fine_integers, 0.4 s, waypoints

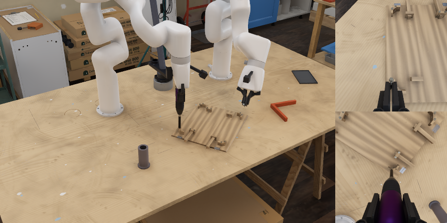R 389 -158 194, 0 1 -100, 91 -40 -1, 35. L 450 153 96, 28 -49 -82, -87 -50 0, 2. Camera 1516 -924 983, -71 45 -54, 53 85 0
38907,-15780,19445,-26264,-17092,-30,3480,44994,15254,9595,23749,-13714,7427,210

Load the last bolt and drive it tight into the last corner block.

38775,-15799,19084,-26289,-17115,-19,46,45002,15259,9601,23738,-13710,7436,152
